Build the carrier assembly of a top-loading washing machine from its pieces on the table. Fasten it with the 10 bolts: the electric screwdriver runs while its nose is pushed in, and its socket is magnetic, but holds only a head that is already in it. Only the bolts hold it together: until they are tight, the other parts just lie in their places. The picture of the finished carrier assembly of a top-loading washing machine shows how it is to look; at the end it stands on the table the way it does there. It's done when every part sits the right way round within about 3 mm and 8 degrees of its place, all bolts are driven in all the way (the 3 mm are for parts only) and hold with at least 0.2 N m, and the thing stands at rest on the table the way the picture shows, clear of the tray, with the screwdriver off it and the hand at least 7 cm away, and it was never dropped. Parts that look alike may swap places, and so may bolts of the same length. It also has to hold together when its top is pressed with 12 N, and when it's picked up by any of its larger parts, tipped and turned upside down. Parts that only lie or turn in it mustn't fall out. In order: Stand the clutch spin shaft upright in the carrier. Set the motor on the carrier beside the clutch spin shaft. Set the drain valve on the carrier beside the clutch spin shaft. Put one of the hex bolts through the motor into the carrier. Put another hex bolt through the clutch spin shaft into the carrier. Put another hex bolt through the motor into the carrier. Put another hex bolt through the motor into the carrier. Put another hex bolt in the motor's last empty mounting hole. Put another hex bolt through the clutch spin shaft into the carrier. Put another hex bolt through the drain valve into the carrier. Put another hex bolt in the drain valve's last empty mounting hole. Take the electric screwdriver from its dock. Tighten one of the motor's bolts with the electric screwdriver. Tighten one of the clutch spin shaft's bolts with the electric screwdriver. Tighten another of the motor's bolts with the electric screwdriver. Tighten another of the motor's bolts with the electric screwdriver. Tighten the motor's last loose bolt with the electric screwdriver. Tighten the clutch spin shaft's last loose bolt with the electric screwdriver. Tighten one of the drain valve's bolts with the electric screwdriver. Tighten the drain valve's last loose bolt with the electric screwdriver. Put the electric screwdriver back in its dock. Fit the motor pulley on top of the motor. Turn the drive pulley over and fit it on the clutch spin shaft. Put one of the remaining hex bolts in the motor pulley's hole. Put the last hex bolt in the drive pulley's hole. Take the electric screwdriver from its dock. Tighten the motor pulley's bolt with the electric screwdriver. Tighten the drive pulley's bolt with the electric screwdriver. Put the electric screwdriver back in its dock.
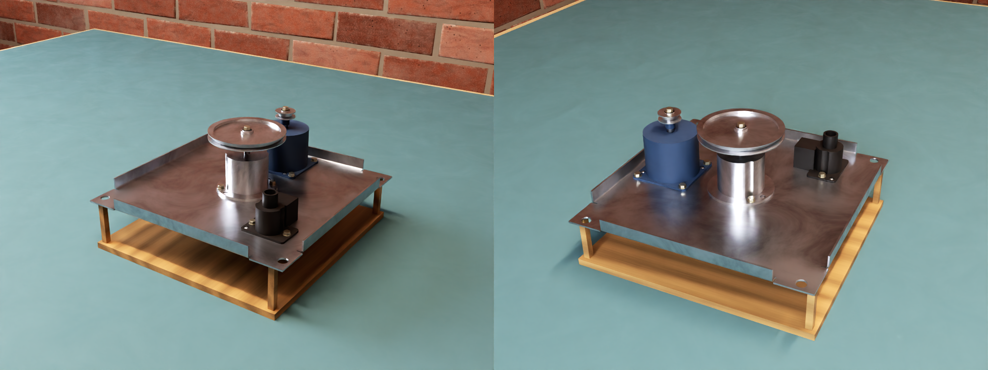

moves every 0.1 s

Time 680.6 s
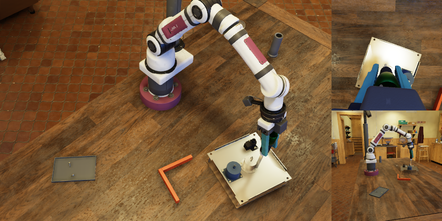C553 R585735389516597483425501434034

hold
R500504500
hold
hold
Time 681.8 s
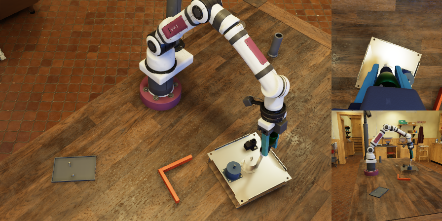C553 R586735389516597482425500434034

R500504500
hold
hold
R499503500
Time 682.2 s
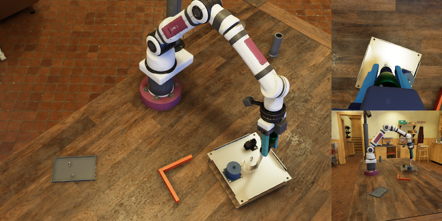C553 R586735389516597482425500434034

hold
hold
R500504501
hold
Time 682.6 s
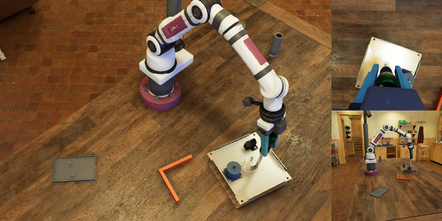C553 R585736389516597482425500434034

R500504500
hold
hold
hold
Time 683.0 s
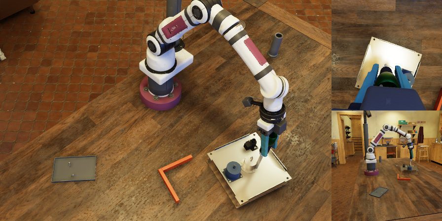C553 R585736389516597482425500434034

R500504500
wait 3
R500504500
hold
hold
R501504500
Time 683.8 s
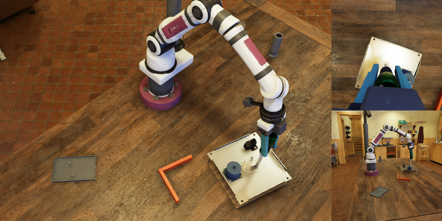C553 R585736389516597482425500434034

hold
hold
hold
hold
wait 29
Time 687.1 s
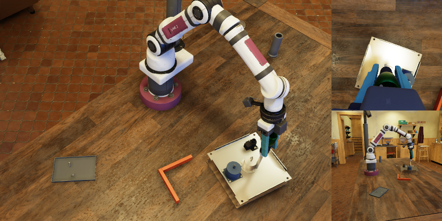C553 R586736389516597482425500434034

hold
hold
hold
hold
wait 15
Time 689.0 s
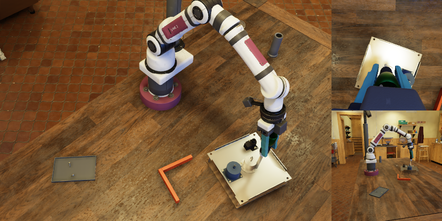C553 R586736389516597482425500434034

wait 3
R500503500
R500502500
R500500500
R501497501
R502493504
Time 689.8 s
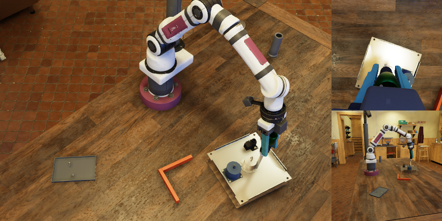C553 R586735389516597482425500434034

R503490509
R504487516
R504488522
R504492527
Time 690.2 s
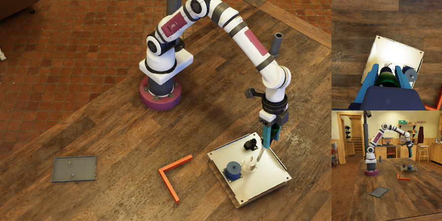C553 R587731395516597482425500434034

R502496529500500501500
R501500526
R500503520
R500504512
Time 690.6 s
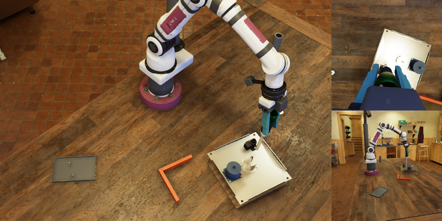C553 R588731405515597482424500434034

R500503506
R500502502
hold
hold
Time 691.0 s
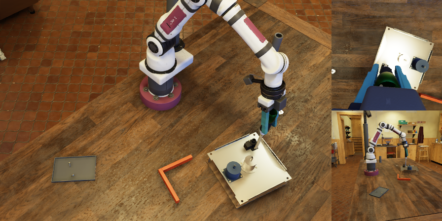C553 R588732407515597482425500434034

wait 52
R500500501
hold
R499501501
R499501502
R499501502
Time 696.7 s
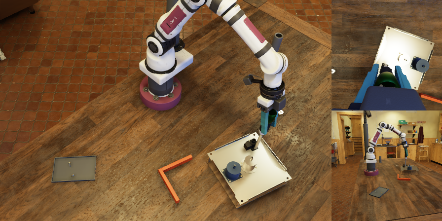C553 R587733407515597482425500434034

R500502501
R500502500
R500502500
R500503500
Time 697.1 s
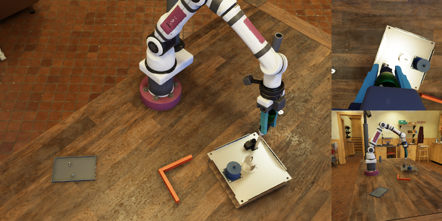C553 R587733408515597482425500434034

R500504500
R500504500
hold
R500503499500500500500
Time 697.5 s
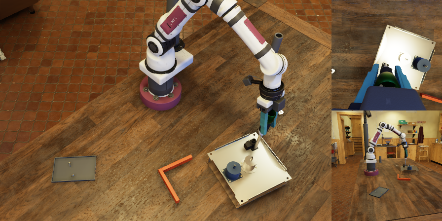C553 R587734408515597482425500434034

R500503499
R500503500
hold
R500503500
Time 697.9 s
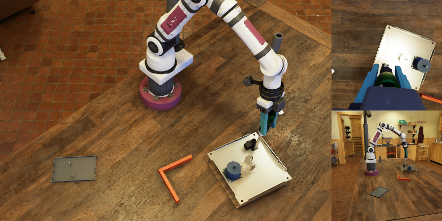C553 R587734408515597482424500434034

R500504500
hold
hold
R500504500
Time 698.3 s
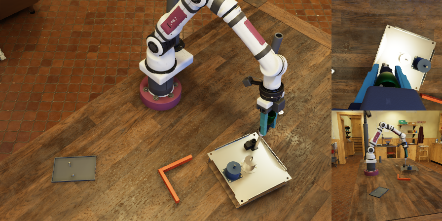C553 R587735408515597482424500434034

hold
hold
hold
hold
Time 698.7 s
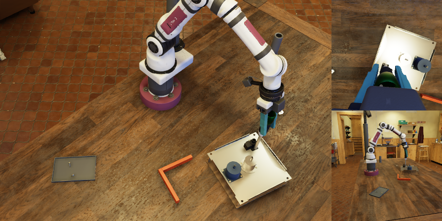C553 R587735408515597482424500434034

hold
hold
R500504500
hold
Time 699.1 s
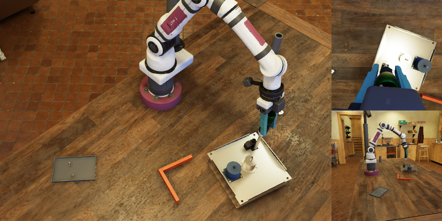C553 R587735408515597482424500434034

hold
hold
R500504500
hold
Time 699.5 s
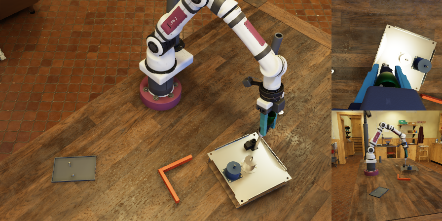C553 R587735408515597482425500434034

hold
hold
hold
hold
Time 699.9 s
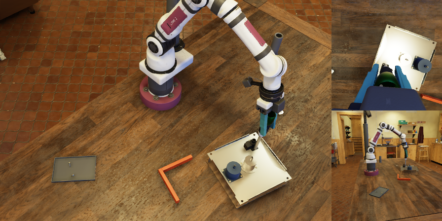C553 R587735408515597482425500434034

hold
R500504500
hold
hold
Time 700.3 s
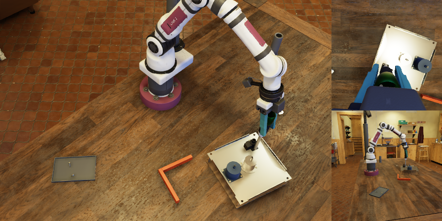C553 R587736408515597482424500434034

hold
hold
R499504500
hold
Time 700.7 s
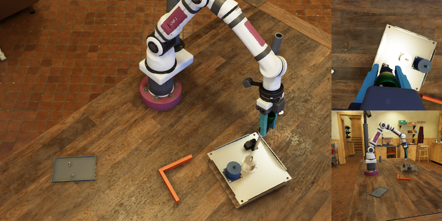C553 R587736408515597482425500434034

hold
R500504500
hold
hold
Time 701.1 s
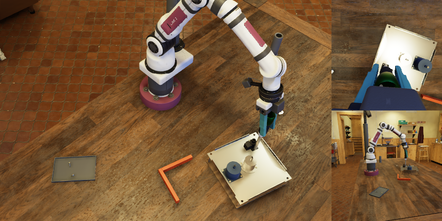C553 R587736408515597482424500434034

hold
R500504500
hold
hold
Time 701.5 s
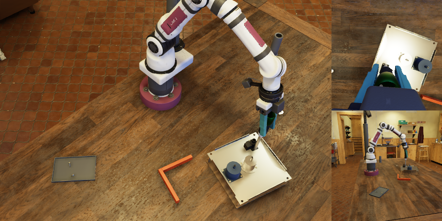C553 R587736408515597483425500434034

hold
hold
hold
hold
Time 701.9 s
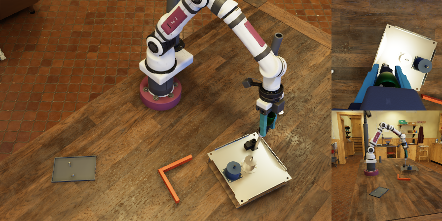C553 R587736408515597483425500434034

hold
hold
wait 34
R500502500
R500501500
